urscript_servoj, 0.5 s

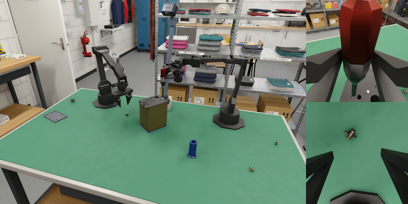R joints 57 -10 128 0 64 -3, 207 -245 853, -1 -1 -100, 86 -50 -1, 62. L joints 88 -5 100 -72 60 -94, 243 47 1099, 84 -45 -32, -47 -88 1, 33. Camera 1341 318 1507, -85 -26 -45, -29 96 0
servoj([0.9861, -0.1798, 2.2260, 0.0068, 1.1100, -0.0599]) # right
rq_move(17) # right
servoj([1.5325, -0.0858, 1.7530, -1.2560, 1.0386, -1.6411]) # left
rq_move(129) # left

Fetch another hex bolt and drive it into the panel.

servoj([1.5253, -0.0936, 1.7798, -1.2653, 1.0253, -1.6203]) # left
rq_move(147) # left
